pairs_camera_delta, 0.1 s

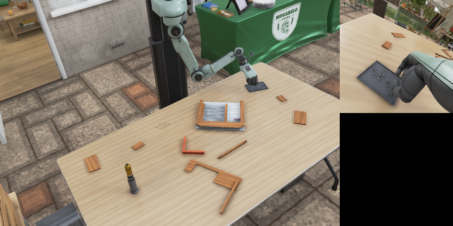R 617 -219 2229, 26 70 67, 31 59 -74, 4, tips 22 40 128, 24 73 131, 8 52 89, -14 49 80. Base. Camera 1331, -10 -77 -63

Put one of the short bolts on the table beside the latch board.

position x=-6 y=+4 z=+14 rotation rx=+1.0 ry=+6.8 rz=+6.1 grip=+1 thumb thumb_x=+0 thumb_y=+0 thumb_z=+0 index index_x=+0 index_y=+0 index_z=+0 middle middle_x=+0 middle_y=+0 middle_z=+0 ring ring_x=+0 ring_y=+0 ring_z=+0 | base forward=+0 left=+0 turn_left=+0.0
